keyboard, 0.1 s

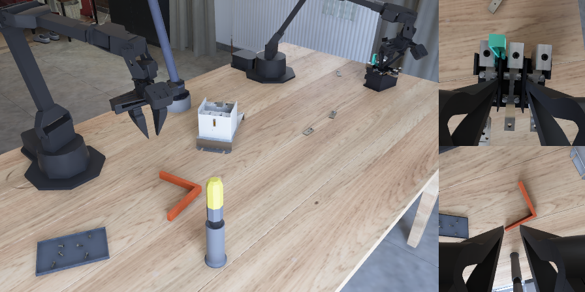R -160 475 800, 9 99 -5, 84 -5 54, 22. L 637 578 1470, -16 96 24, 83 0 56, 36. Camera 664, 0 54 84, 100 1 0

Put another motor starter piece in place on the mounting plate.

L> r3 x10
